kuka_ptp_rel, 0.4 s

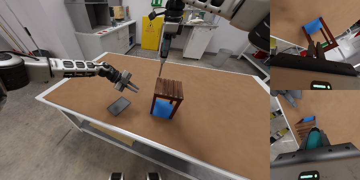R joints 110 17 -96 52 -75 102 -39, 565 -146 358, 0 0 -100, 96 -27 0, 34. L joints 91 28 -113 78 -28 41 54, 503 -7 163, -5 -78 -62, 67 -49 56, 9. Torso joints 413. Base. Head 0 44. Camera 122 0 529, 72 0 -70, 0 -100 0

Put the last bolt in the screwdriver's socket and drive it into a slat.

R: GRIP(1.1)
L: PTP_REL {A1 7.45, A2 -4.80, A3 -12.35, A4 -0.15, A5 -4.66, A6 -3.29, A7 15.82}
L: GRIP(9.7)
